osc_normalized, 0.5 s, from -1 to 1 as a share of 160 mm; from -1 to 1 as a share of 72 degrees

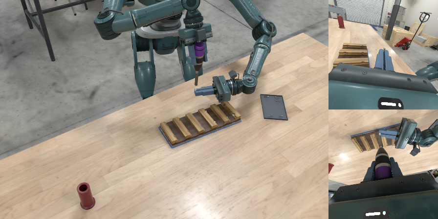R 487 0 259, 39 11 -91, -26 97 0, 36. L 482 9 98, -8 -99 -8, -100 8 -1, 2. Base. Camera 1403 -338 949, -70 16 -70, 22 98 1

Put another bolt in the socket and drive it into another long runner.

[-0.001, -0.003, -0.116, 0.000, 0.000, 0.000, 1.00, 0.000, 0.000, 0.000, 0.000, 0.000, 0.000, 0.90, 0.000, 0.000, 0.000]
